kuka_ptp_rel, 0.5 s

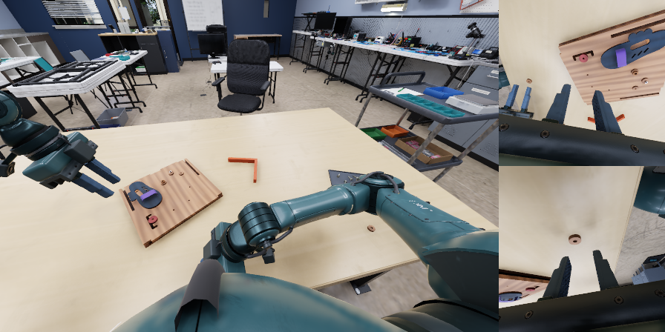R joints 58 29 -88 131 -125 63 -170, 257 55 46, 0 58 -82, -100 0 0, 34. L joints 94 65 -85 105 109 -85 131, 440 253 192, 1 -34 -94, 100 0 0, 34. Torso joints 317. Base. Head -12 42. Camera 111 -18 492, 73 -16 -67, -21 -98 0

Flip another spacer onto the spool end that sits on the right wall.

R: PTP_REL {A1 3.05, A2 -0.25, A3 -7.60, A4 -3.50, A5 -2.53, A6 -7.14, A7 1.42}
L: PTP_REL {A1 -0.05, A2 0.03, A3 -0.03, A4 0.05, A5 -0.04, A6 0.08, A7 0.00}
